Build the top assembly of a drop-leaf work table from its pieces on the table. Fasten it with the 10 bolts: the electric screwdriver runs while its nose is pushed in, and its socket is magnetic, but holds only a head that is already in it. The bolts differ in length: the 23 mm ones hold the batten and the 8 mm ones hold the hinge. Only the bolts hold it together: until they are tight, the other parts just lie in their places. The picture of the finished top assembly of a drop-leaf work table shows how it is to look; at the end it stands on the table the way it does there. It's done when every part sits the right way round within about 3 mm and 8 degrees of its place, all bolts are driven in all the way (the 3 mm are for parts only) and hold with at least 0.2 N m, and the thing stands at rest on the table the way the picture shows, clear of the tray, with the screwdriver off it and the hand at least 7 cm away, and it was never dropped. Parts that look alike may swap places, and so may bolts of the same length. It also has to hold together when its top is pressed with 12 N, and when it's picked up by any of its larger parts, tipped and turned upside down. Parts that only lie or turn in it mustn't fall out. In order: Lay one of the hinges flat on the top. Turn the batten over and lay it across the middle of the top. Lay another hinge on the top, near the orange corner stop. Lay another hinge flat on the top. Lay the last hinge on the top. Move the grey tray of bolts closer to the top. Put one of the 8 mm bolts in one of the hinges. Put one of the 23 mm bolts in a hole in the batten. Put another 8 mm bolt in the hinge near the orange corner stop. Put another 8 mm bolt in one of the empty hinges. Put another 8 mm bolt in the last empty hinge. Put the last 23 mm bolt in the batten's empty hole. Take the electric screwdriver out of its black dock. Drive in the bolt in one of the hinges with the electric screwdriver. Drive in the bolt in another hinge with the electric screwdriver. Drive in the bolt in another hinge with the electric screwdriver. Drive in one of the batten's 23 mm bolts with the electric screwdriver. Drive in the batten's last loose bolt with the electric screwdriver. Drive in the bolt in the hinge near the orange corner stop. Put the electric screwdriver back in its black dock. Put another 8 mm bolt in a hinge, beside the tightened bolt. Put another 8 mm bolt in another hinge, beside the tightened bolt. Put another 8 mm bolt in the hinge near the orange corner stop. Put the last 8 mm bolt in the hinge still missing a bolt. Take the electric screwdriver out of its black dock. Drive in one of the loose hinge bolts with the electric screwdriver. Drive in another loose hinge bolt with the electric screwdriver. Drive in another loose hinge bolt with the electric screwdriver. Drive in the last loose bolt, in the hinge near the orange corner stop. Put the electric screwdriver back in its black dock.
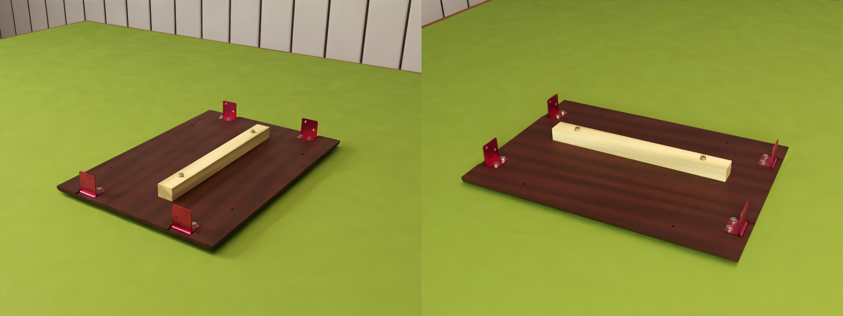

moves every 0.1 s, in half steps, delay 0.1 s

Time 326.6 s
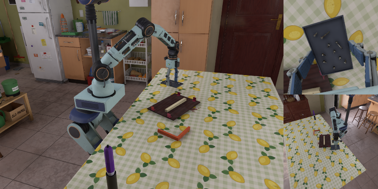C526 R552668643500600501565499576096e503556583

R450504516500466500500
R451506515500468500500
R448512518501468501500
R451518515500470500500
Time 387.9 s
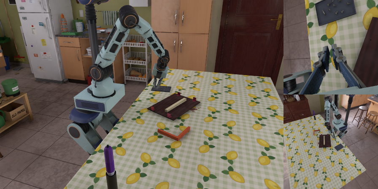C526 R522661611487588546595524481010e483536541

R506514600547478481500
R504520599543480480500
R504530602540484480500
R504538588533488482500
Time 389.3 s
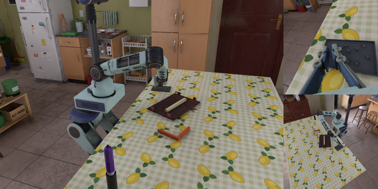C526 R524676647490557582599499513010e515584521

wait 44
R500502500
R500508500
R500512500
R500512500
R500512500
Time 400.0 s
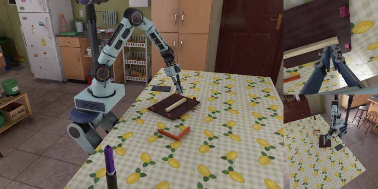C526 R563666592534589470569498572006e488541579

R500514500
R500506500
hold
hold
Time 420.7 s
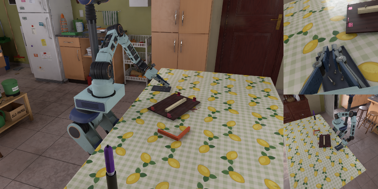C526 R544675646578549461455500411010e453570636

R501514499
R501514499
R500516500
R499512499
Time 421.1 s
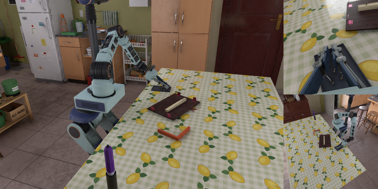C526 R545678646578549461455500411010e453572637

hold
R500500500
hold
hold
Re487504505
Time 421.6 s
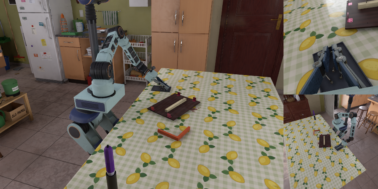C526 R544680645578549461455500411010e453574638

hold
R499500501500500500490
hold
hold
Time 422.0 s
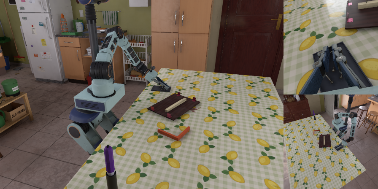C526 R544680645578549461455500411010e452574638

hold
hold
hold
hold
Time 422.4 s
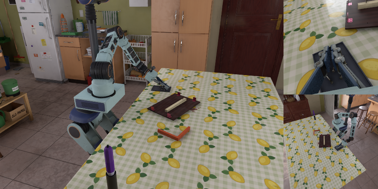C526 R544680645578549461455500411005e452574638

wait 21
R500492500
R501482499
R501468484497498506500
R501456466495496514500
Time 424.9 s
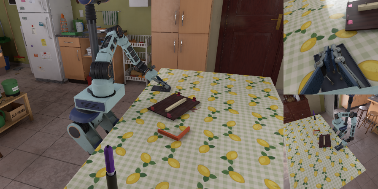C526 R545677645577550461455499411005e451573638

R500452441490492523500
R501460419486490530500
R503468405486486536500
R503476402485484540500
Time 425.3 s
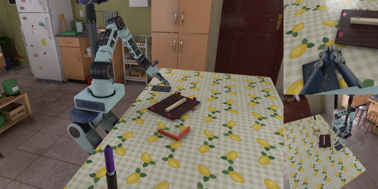C526 R545668631570561462464484408005e455557627

R501482404485482540500
R500488408488480540500
R503488411489480542500
R504490419490478540500
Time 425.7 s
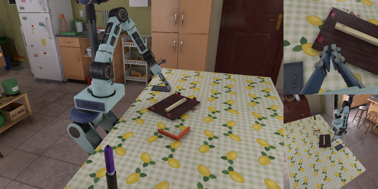C526 R545664610554576465486468406005e463541607

R504494425492478539500
R502496423493476537500
R502496426497476536500
R502496426499476534500
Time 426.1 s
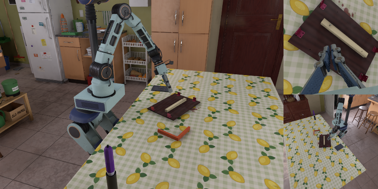C526 R545663593537588469512463408005e470534589

R502498423499474534500
R502502423499472534500
R502504423500474533500
R499506418503474532500
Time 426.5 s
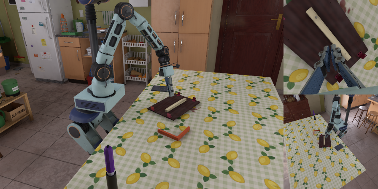C526 R545663579521594474535468412005e475532575

R499508412506472532500
R499512412506472532500
R499520409507472531500
R497528408508474527500
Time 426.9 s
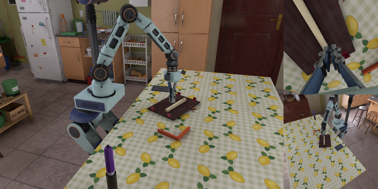C526 R545664561502598480558483420005e482534562

R496536418508480521500
R495544441505484515500
R493540466500490508500
R494530483
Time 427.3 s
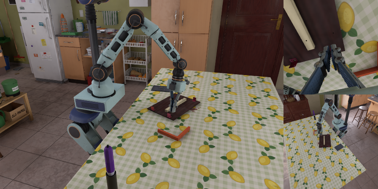C526 R544674543487598486572499431005e491540552

R496514496
hold
R500500500
hold
R500500500501500501500
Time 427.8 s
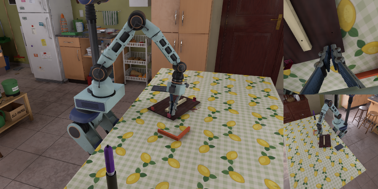C526 R543676542488598485573499431005e493542551

hold
hold
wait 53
R500502500
R500506497
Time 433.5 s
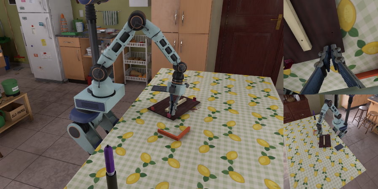C526 R543676542487598486573500431005e494542551

R500506497
hold
R500502500
R499502501
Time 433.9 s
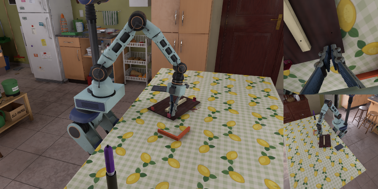C526 R543677541487598486573500431005e494543550

hold
R500500500
hold
hold
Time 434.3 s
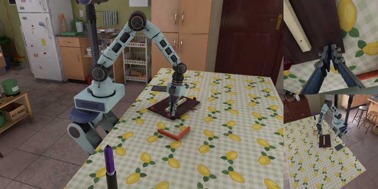C526 R543678542487598486573500431005e494543551

R501502501
R500502500
hold
R500502500
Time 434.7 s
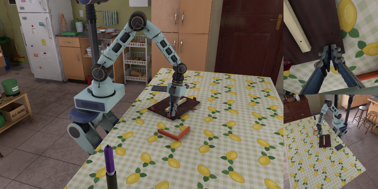C526 R543678542487598486573500431005e494543551

hold
hold
hold
hold
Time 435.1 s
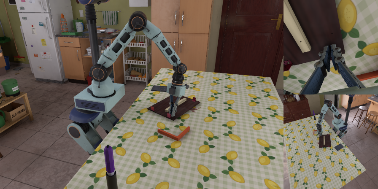C526 R543678542487598486573500431005e495543551

hold
hold
hold
hold
hold
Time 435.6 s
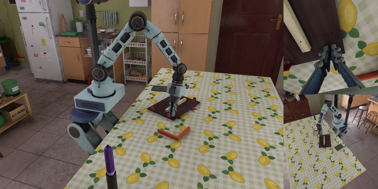C526 R543678542487598486573500431005e495543551

hold
hold
hold
hold
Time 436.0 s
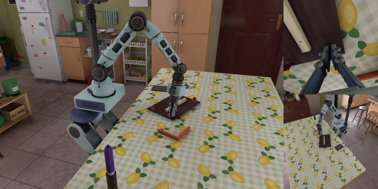C526 R543678542487598486573500431005e495543551

hold
hold
hold
hold
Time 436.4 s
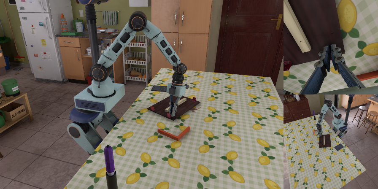C526 R543678542487598486573500431005e495543551

hold
hold
hold
hold
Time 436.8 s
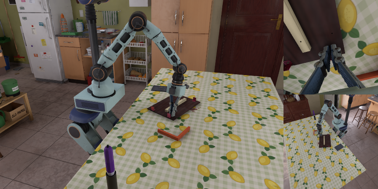C526 R543678542487598486573500431005e495543551

hold
hold
hold
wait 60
R500502500500500500514
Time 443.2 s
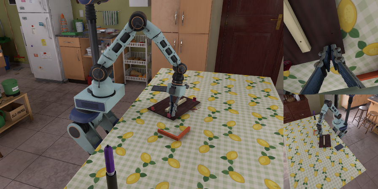C526 R543678542487598486573500431005e495543551

R500502500500500500504
hold
R500496500
R499484501
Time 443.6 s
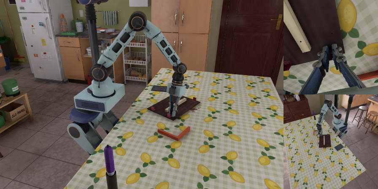C526 R543678542487598486573499431011e495543551

R500468511500502497500
R501458525497506494500
R498462550494512489500
R493472575491518483500
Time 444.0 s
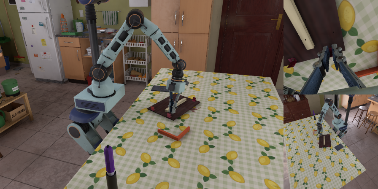C526 R543672544489598485571497430010e490539552

R491482590489524479500
R493490591489526476500
R492494582490526472500
R492494582492528471500
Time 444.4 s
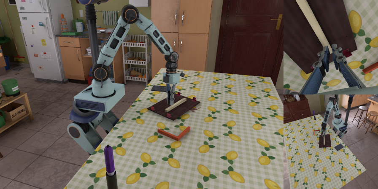C526 R542667562501598478557482420010e483535564

R492494580493528472500
R493494575494528471500
R493496572496528469500
R492498571496526469500
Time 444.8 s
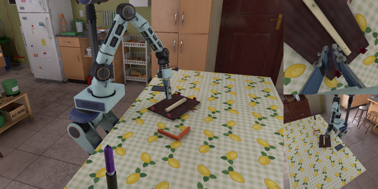C526 R540666579517594470534466412010e476533577

R492500571497526468500
R490500573499528466500
R492500574503528464500
R493502575504526463500
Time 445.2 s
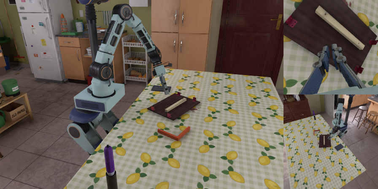C526 R539666595532587463506459409010e470535592

R492502577503526462500
R491502581504526460500
R491502584507524460500
R493504588508522459500
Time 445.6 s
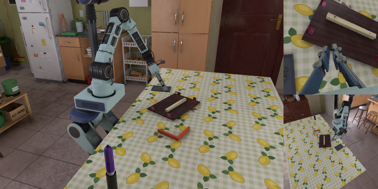C526 R537666612548576456477463410010e464542608

R491508592511522458500
R490510594511520458500
R490510594511516461500
R493510591511514464500
